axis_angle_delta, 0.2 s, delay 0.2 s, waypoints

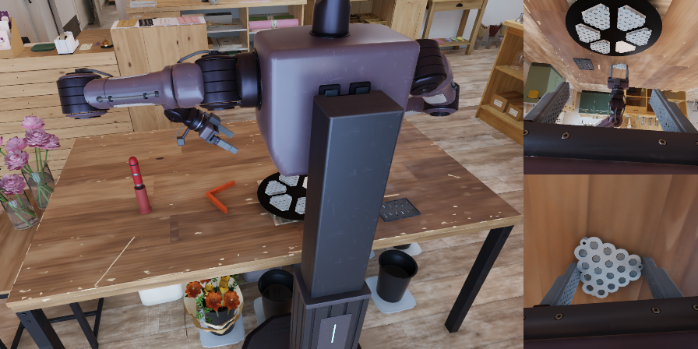R 463 -361 779, 0 0 -100, -97 -24 0, 76. L 403 175 1044, 0 -77 -64, 100 0 -1, 100. Base. Camera -644 271 1644, 80 -15 -58, -19 -98 -1

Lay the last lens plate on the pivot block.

right position: -0.2 3.0 4.3; rotation: 0.00 0.00 1.00 7.1; gripper: 6.6
left position: -0.1 0.0 0.0; rotation: 0.86 -0.51 -0.04 0.5
base: 0.0 0.0 0.0
